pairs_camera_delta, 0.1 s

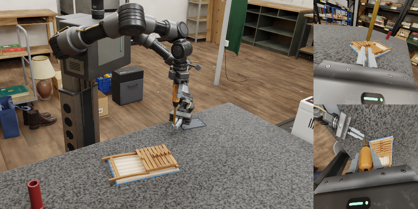R 92 -49 1339, -8 90 43, 36 43 -83, 31. L 91 108 1443, -35 41 -84, -94 -19 29, 7. Base. Camera 829, 5 -90 -44

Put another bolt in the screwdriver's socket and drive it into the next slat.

R: position x=-14 y=+10 z=-10 rotation rx=+0.0 ry=-0.1 rz=+0.1 grip=-31 | L: position x=+10 y=-7 z=+23 rotation rx=+8.9 ry=-0.5 rz=-3.2 grip=+2 | base forward=+0 left=+0 turn_left=+0.0
